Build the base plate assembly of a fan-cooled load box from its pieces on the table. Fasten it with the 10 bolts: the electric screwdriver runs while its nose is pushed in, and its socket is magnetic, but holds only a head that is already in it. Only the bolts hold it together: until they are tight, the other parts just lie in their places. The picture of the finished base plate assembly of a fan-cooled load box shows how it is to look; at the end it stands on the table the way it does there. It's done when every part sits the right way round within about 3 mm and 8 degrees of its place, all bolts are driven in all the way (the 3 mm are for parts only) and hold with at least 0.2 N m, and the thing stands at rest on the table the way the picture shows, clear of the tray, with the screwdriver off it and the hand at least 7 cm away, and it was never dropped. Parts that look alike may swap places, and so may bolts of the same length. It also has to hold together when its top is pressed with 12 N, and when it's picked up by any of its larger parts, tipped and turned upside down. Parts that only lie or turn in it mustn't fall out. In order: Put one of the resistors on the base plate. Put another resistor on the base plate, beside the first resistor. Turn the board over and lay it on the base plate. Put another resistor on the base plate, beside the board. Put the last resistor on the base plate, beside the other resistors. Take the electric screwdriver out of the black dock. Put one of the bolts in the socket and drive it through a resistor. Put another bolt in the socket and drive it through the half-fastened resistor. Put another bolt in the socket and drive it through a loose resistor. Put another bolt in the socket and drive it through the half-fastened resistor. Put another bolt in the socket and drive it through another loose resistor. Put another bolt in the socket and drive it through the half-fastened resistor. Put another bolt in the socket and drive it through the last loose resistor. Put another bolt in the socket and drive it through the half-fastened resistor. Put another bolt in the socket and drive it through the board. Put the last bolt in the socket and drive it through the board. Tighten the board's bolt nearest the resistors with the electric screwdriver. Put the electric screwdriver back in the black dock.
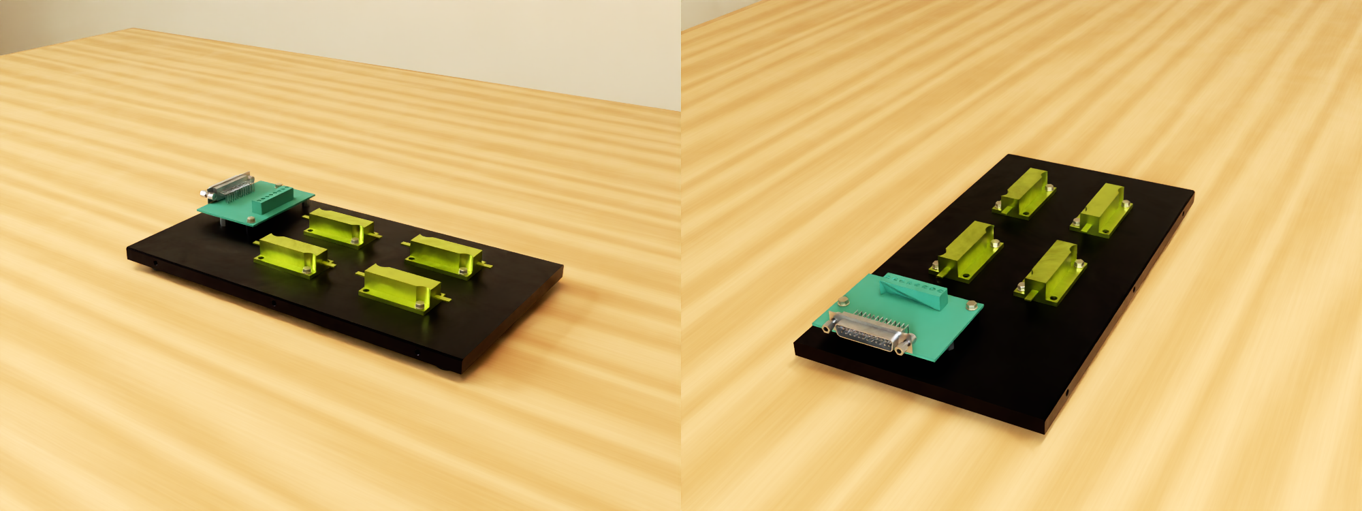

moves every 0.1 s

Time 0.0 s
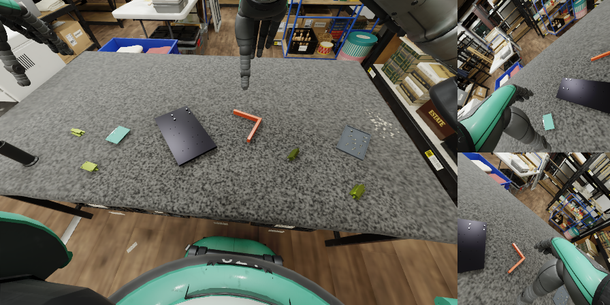C557 R510545333499600500510500599096t515488623i521606624m504606625r487607622l472604602e584532290 L407541333500600500489500401096t515512623i521394624m504394625r487393622l472396602e377550253

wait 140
Ri501500500r500494501l500499500
Ri502500500m501500500r500467498l502482507
Rm502500500r502438474l505451500
Rr502443453l507437475
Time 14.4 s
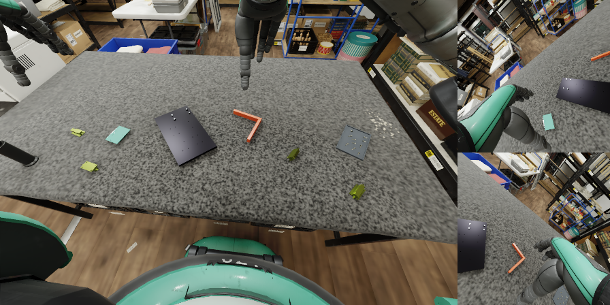C557 R510545333499600500510500599096t515488623i523605624m505606625r487572619l473584609e584532290 L407541333500600500489500401096t515512623i521394624m504394625r487393622l472396602e377550253

Ri501500500r503467451l505454453
Rr502492471l503482460
Rl500499479
Rl501500496
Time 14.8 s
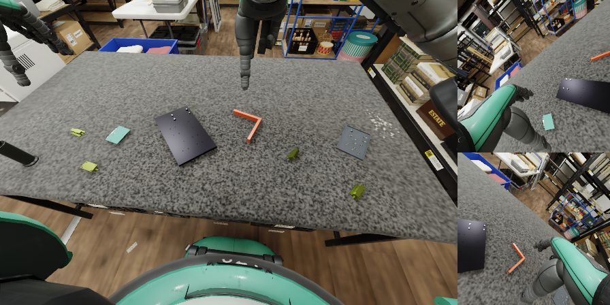C557 R510545333499600500510500599096t515488623i524605624m506606625r490539571l478538563e584532290 L407541333500600500489500401096t515512623i521394624m504394625r487393622l472396602e377550253

Rr500501496l501501496
hold
Rl500501498
hold
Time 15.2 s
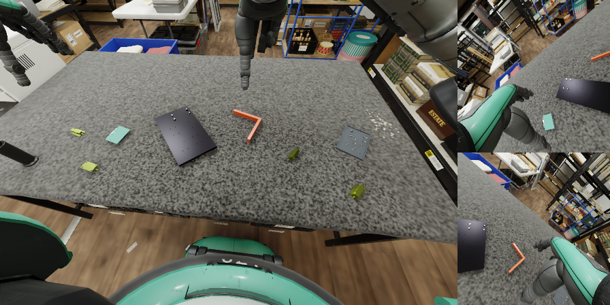C557 R510545333499600500510500599096t515488623i524605624m506606625r490540567l479539560e584532290 L407541333500600500489500401096t515512623i521394624m504394625r487393622l472396602e377550253

R499501499499500501500
R498503497497500503500
R497506496495500505500e504503498
R496509494493500507500
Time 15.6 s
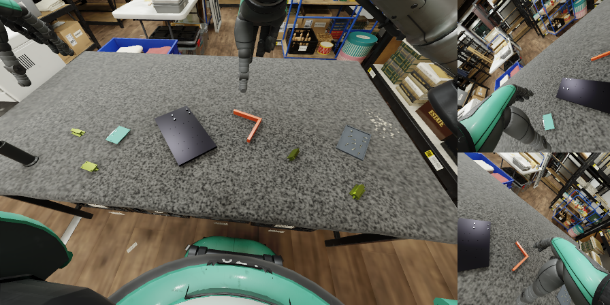C557 R509546331495600496510505599096t515488623i524605624m506606625r490540567l479539560e584533290 L407541333500600500489500401096t515512623i521394624m504394625r487393622l472396602e377550253

R494512491491500510500e507505497
R492514488489501512500e509507496
R490513485487502515500e510507495
R488512482484502517500e511509494
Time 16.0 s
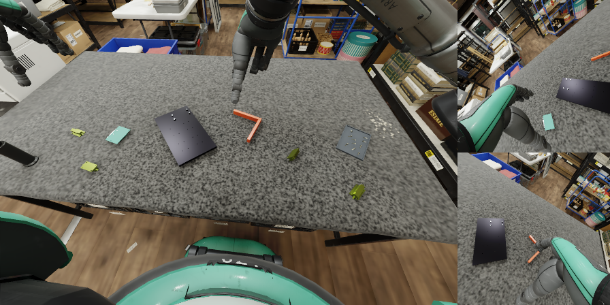C557 R504552326477595480509522597096t515488623i524605624m506606625r490540567l479539560e587535288 L407541333500600500489500401096t515512623i521394624m504394625r487393622l472396602e377550253

R488513479480503519500e512512493
R487510476477505521500e513513492
R486506474475507522500e514513490
R486501472472508524500e515513489
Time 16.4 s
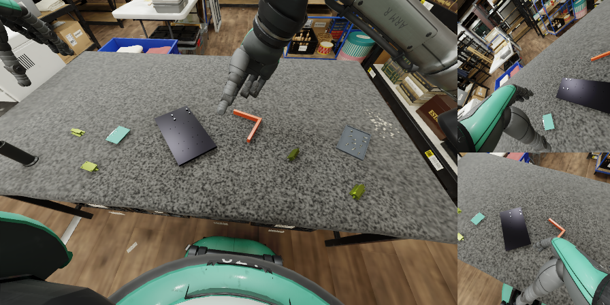C557 R498554315449574456505554584096t515488623i524605624m506606625r490540567l479539560e592540285 L407541333500600500489500401096t515512623i521394624m504394625r487393622l472396602e377550253

R486494472469510525500e516514488
R488489473465513525500e517515486
R490481477461514526500e517515485
R493474481458516526500e518514483
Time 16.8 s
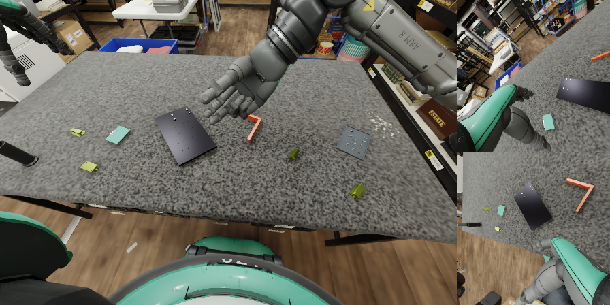C557 R492547304422524443491587549096t515488623i524605624m506606625r490540567l479539560e599545280 L407541333500600500489500401096t515512623i521394624m504394625r487393622l472396602e377550253

R497469488454517525500e518515481
R503464496451518524500e518513479
R509462506448518524500e518513478
R515463516445518524500e518513477
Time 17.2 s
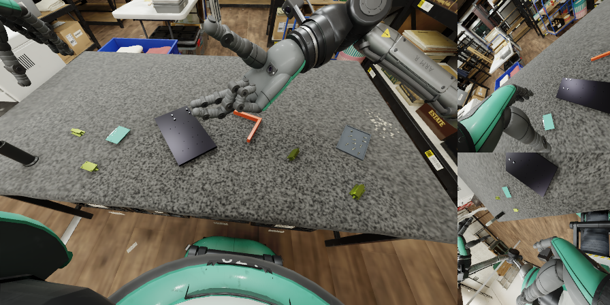C557 R493530305412464469465593490096t515488623i524605624m506606625r490540567l479539560e606550272 L407541333500600500489500401096t515512623i521394624m504394625r487393622l472396602e377550253

R521466526443518523500
R527472535440517522500e517510475 L500499500
R534480542439516522500
R539491547437515522500e516505473
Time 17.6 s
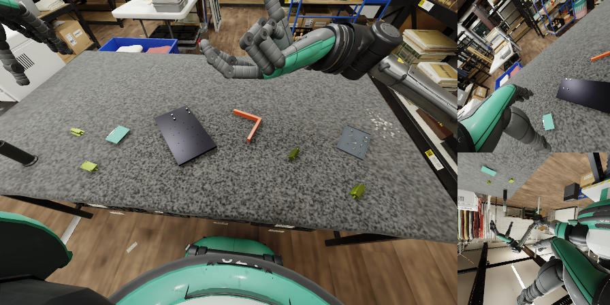C557 R505519321428439533434546441096t515488623i524605624m506606625r490540567l479539560e613554262 L407541333500600500489500401096t515512623i521394624m504394625r487393622l472396602e377549253

R544502550437514522500
R547514549437513523500e514501473
R548526546437511524500
R548537541437510524500
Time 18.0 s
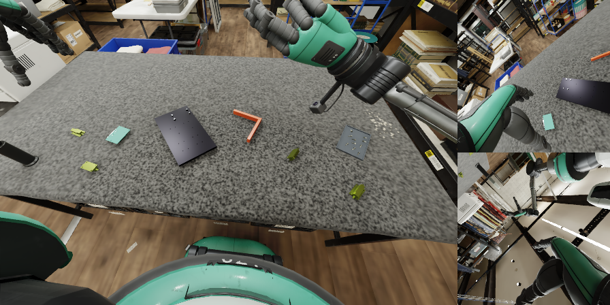C557 R524527343452474584422468446096t515488623i524605624m506606625r490540567l479539560e618555252 L407541333500600500489500401096t515512623i521394624m504394625r487393622l472396602e377550253

R548545535439510524500e512497475
R547552527441511524500
R544557518442511524500
R540559508444511524500
